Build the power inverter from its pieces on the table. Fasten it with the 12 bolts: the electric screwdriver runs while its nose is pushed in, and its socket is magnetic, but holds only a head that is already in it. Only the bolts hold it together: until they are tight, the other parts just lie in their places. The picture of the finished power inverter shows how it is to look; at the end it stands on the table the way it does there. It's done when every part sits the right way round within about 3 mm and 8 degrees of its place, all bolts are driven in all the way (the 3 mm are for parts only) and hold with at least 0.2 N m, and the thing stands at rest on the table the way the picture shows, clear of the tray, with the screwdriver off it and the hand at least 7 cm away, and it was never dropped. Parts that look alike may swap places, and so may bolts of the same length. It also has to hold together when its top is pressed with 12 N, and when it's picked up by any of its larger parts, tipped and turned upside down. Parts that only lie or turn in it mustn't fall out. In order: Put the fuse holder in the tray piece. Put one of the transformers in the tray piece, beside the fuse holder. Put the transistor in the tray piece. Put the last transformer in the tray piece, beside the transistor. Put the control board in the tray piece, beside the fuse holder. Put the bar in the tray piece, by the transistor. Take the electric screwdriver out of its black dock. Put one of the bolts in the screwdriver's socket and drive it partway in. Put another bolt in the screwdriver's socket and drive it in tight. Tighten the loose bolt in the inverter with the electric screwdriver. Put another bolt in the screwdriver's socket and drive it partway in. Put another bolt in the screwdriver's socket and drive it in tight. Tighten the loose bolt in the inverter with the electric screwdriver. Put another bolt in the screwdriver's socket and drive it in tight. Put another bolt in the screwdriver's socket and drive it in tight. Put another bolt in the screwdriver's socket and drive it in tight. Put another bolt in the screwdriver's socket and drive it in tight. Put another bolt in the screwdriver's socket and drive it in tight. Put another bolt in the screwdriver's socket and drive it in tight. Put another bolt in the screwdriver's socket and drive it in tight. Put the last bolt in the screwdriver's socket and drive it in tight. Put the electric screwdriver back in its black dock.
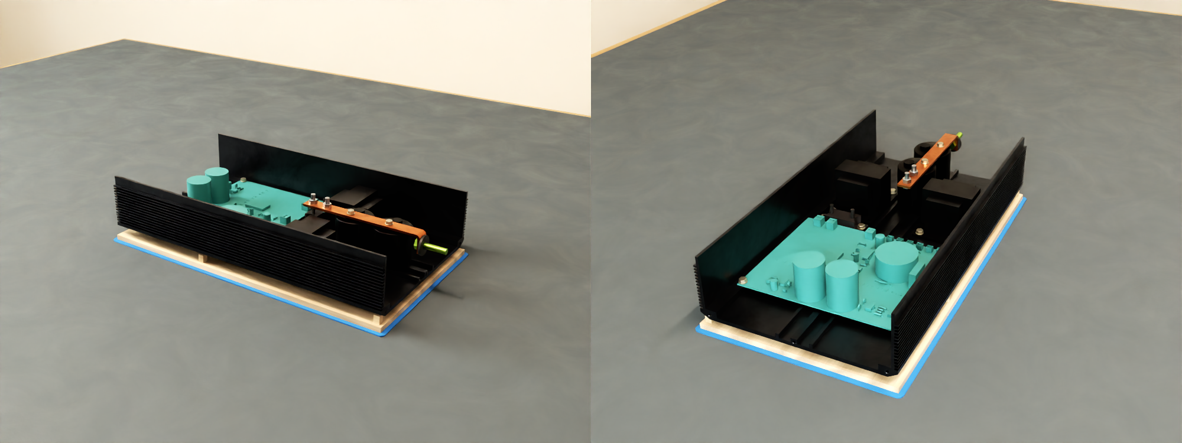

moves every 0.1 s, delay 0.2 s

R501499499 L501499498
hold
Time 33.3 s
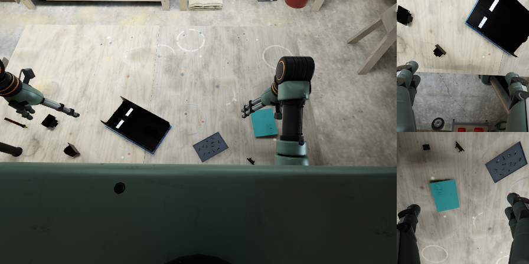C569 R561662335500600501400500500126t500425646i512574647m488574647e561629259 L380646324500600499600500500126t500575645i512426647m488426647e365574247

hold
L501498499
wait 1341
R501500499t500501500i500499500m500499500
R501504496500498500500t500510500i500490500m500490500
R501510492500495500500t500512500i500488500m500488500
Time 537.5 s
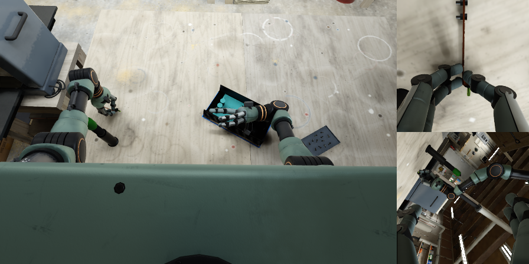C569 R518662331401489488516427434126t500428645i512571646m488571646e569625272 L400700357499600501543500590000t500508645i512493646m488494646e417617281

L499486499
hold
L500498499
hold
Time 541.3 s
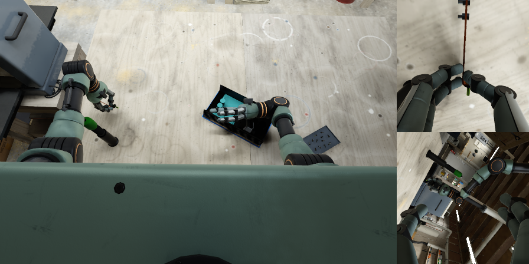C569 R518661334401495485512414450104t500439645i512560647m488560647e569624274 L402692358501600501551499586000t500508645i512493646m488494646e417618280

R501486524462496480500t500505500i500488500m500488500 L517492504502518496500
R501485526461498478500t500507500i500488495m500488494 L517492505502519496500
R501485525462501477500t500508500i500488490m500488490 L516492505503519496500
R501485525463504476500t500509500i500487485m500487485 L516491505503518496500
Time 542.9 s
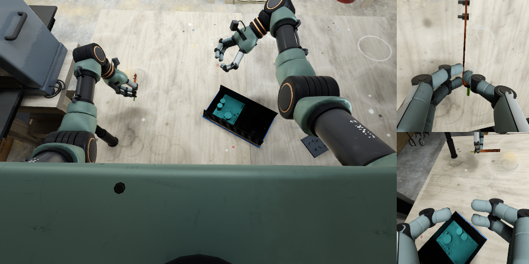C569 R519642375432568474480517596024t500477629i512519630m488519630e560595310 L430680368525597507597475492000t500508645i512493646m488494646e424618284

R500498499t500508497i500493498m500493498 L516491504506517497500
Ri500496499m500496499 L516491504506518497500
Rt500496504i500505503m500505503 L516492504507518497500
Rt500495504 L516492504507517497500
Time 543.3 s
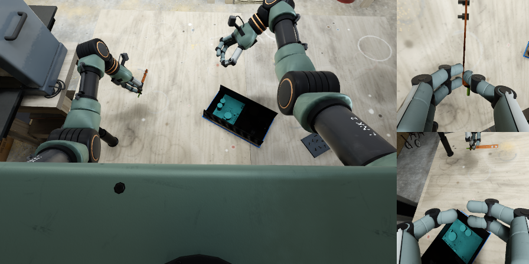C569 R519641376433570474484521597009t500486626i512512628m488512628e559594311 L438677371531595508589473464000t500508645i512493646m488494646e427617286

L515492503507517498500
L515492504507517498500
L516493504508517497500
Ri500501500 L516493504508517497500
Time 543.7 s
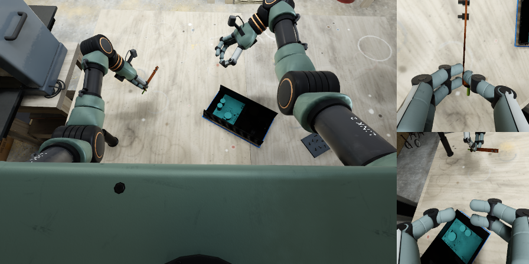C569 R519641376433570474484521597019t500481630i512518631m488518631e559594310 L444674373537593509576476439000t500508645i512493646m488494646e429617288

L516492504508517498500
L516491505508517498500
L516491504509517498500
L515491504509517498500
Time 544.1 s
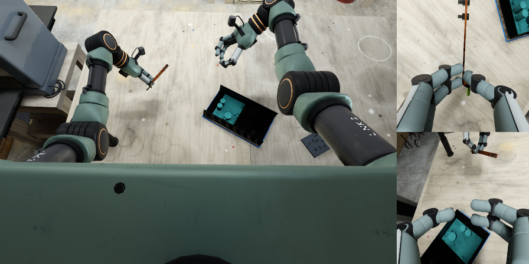C569 R519641376433570474484521597020t500481630i512518631m488518631e559594310 L452671376542590509556482419000t500508645i512493646m488494646e432616290

L515491504509516497500
L516492505509516497500
L516493504509516498500
L516492503510516498500
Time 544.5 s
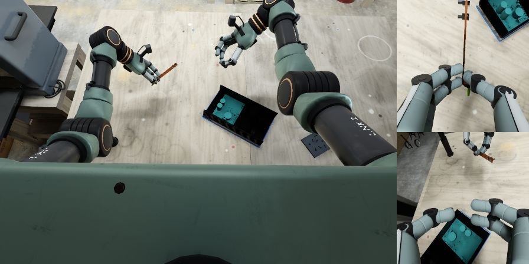C569 R519641376433570474484521597020t500481630i512519631m488518631e559594310 L459668378548587510534492406000t500508645i512493646m488494646e434614292

L516491503510516498500
L516491504510516498500
L515492504510516498500
L515493504510515498500
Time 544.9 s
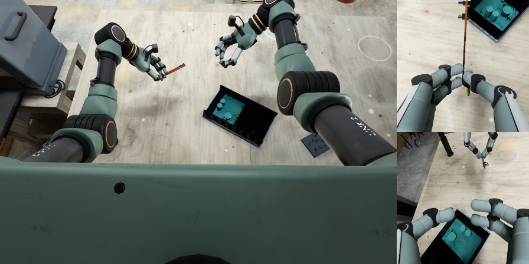C569 R519641376433570474484521597020t500481630i512519631m488518631e559594310 L466664380553584510509506401000t500508645i512493646m488493646e437613294

L516492505511515498500
L516492504511515498500
L516493503511515498500
L516492504511516498500
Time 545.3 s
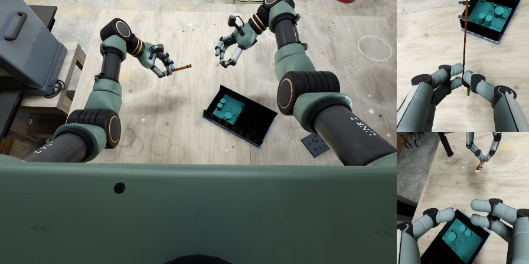C569 R519641376433570474484521597020t500481630i512519631m488518631e559594310 L473662383558581510487522403000t500508645i512493646m488493646e440611296

L515491505512516498500
L515492504512515498500
L516492503512514498500
L516492504512514498500
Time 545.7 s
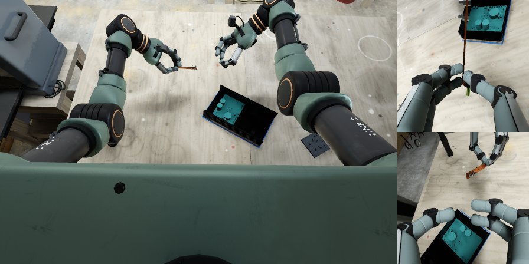C569 R519641376433570474484521597020t500481630i512519631m488518631e559594310 L480659385563577510466539414000t500508645i512493646m488493646e442609299

L516492504512515498500
L516492505512514498500
L516492505513514498500
L515493504513514498500
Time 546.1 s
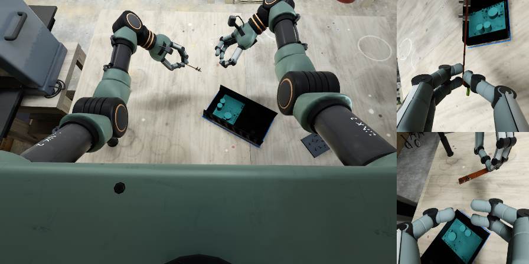C569 R519641376433570474484521597020t500481630i512519631m488518631e559594310 L487656387567574510450554432000t500508645i512493646m488493646e445606302

L515492504512514498500
L515492504513514498500
L515492503513513498500
L514493502512511498500
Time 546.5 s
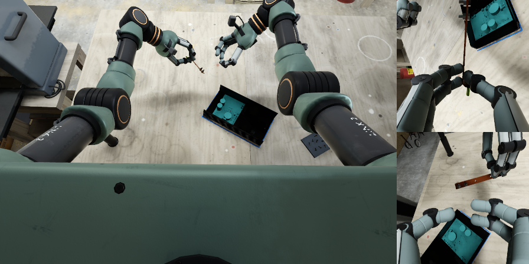C569 R519641376433570474484521597020t500481630i512519631m488518631e559594310 L494653390571570509440567456000t500508645i512493646m488493646e447601305

L512493502510510499500
L508495501507507499500
L504496500504504499500
hold
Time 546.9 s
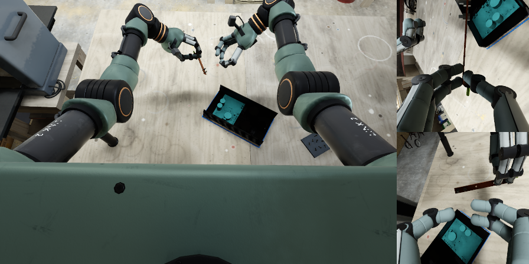C569 R519641376433570474484521597020t500481630i512519631m488518631e559594310 L499651391574567508436573475000t500508645i512493646m488493646e449598308

L500498498
hold
hold
L500498498
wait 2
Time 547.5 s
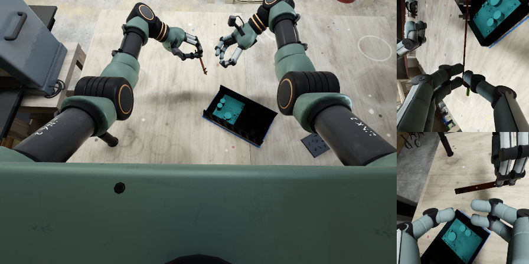C569 R519641376433570474484521597020t500481630i512519631m488518631e559594310 L499650392574567508436574477000t500508645i512493646m488493646e449597308

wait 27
R499499497
R497502496500500501500
R494506495500501502500
R490510494500502502500
R487512493500503502500
R485513492500503503500
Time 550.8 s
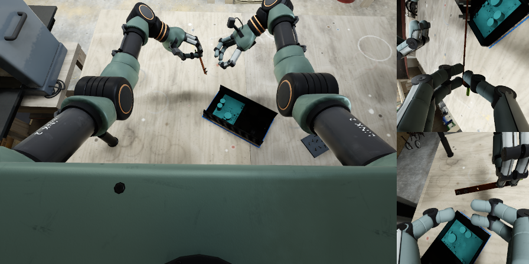C569 R517644375432568475485520597020t500481630i512519631m488518631e558596309 L499650392574567508436574477000t500508645i512493646m488493646e449597308

R486512493
R489509494
R492506495
R494503496
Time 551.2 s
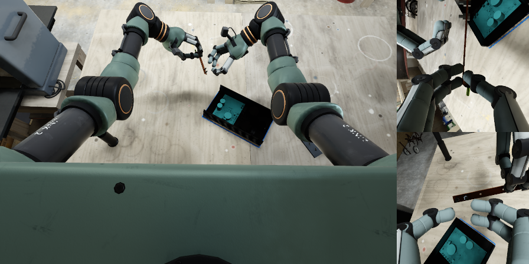C569 R511649373429566477487520597020t500481630i512519631m488518631e556600306 L499650392574567508436574477000t500508645i512493646m488493646e449597308

R497501497
R499500498
hold
hold
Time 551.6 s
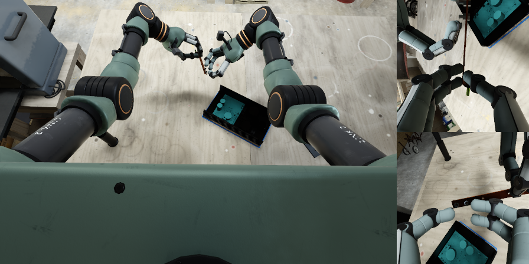C569 R509651372429566477487520597020t500481630i512519631m488518631e555600306 L500650392574567508436574477000t500508645i512493646m488493646e449597308

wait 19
R498499497
R496501496
R495502496
hold
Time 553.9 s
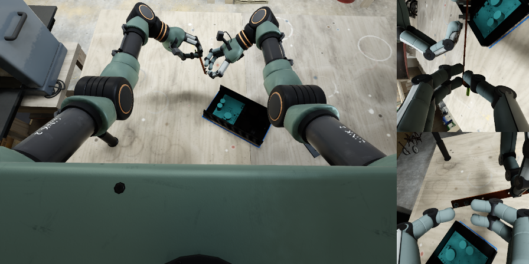C569 R508651372429566477487520597020t500481630i512519631m488518631e554601305 L499650392574567508436574477000t500508645i512493646m488493646e449597308

hold
hold
hold
hold
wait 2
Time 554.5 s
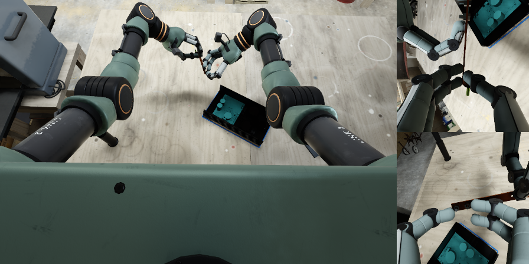C569 R507652371429566477487520597020t500481630i512519631m488518631e554601305 L499650392574567508436574477000t500508645i512493646m488493646e449597308

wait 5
Rt500505500i500495500m500495500
hold
Rt500505500i500495500m500495500
Rt500499499i500500499m500495500
Ri500500499m500495500
Rm500495500
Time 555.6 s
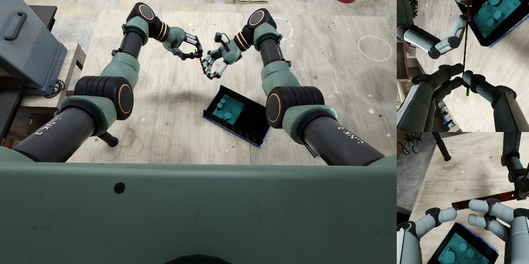C569 R507652371429566477487520597014t500483631i512516631m488512631e554601305 L499650392574567508436574477000t500508645i512493646m488493646e449597308

Rm500495500
Rm500495500
Rt500504499i500498499m500499499
Rt500507497i500495498m500498497
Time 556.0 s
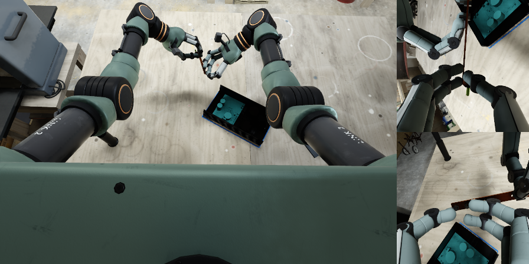C569 R507652371429566477487520597012t500482629i512516630m488507631e554601305 L499650392574567508436574477000t500508645i512493646m488493646e449597308

Rt500509496i500493497m500496496
Rm500497498
Rm500497499 Lt500496498i500503498m500503499
Ri500492497m500499500 Lt500499500i500501500m500501500
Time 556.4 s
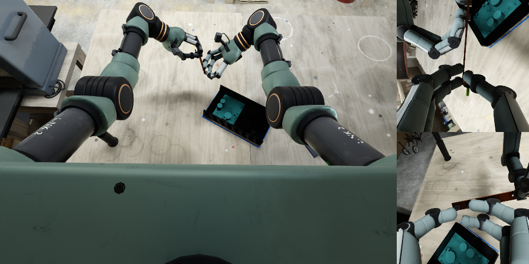C569 R507652371429566477487520597009t500484630i512516631m488503628e554601305 L499650392574567508436574477000t500508645i512493646m488493646e449597308

Lt500501500i500499500m500499500
Lt500503500i500497500m500497500
Lt500504500i500496500m500496500
Rt500508495i500491496m500499500 Lt500505500i500494500m500493500
Rt500508496i500490496 Lt500505500
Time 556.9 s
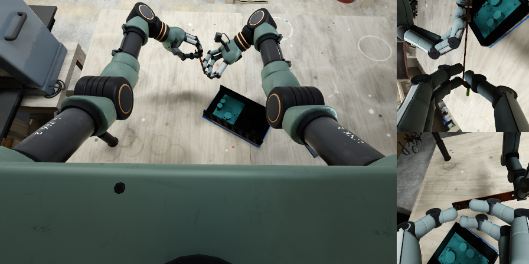C569 R507652371429566477487520597008t500484630i512516631m488502628e554601305 L499650392574567508436574477003t500511645i512491646m488491647e449597308

Lt500504500i500496500
Lt500502500
Ri500489495
L496495497
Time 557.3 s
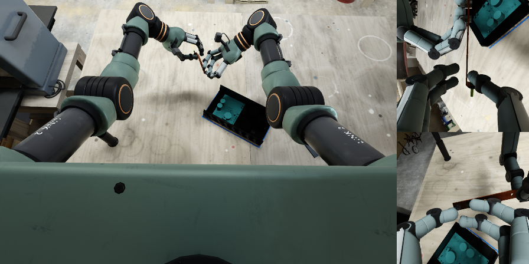C569 R507652371429566477487520597007t500485630i512517632m488501628e554601305 L499650392574567508436574477014t500517646i512486646m488485647e449597308

L488487496
L481482496
R500498497 L478480496t500499500
Ri500489494 L482483496
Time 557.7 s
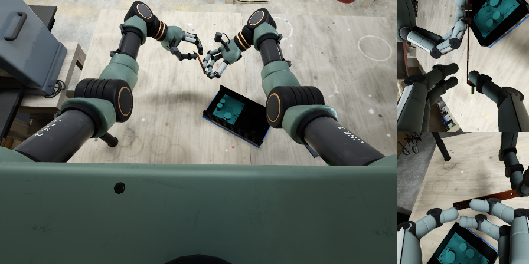C569 R507652371429566477487520597007t500485630i512517632m488501628e554601305 L496647391574567508436574477015t500517646i512485646m488485647e447600306

L492491497
hold
R501499499 L501499498
hold
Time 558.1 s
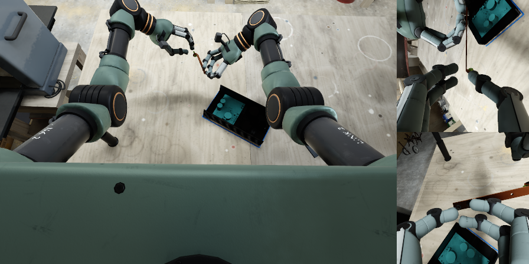C569 R508652371429566477487520597007t500485630i512517632m488501628e554601305 L490642390574567508436574477014t500516645i512485646m488485647e445601306

hold
hold
hold
R502499497499502499500
R504501496498504498500
